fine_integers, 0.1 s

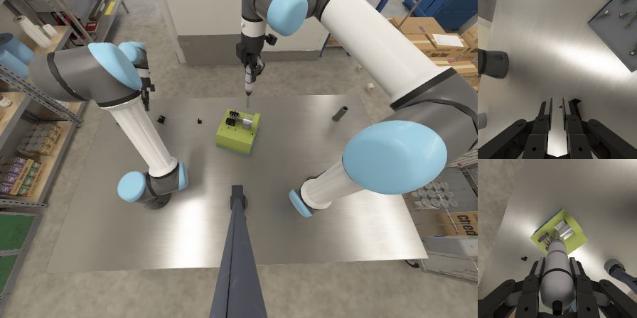R 446 -65 394, -1 0 -100, -87 -49 1, 34. L 538 499 122, -66 10 -75, 72 36 -59, 15. Camera -102 -2 840, 39 -1 -92, -3 -100 0
44611,-6468,39421,27106,-15773,-72,3444,53837,49868,12169,-14227,-20060,4196,1489

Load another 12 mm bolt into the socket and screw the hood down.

44604,-6456,39540,27102,-15767,-49,2462,55510,54400,11150,-17482,-19581,3347,1488
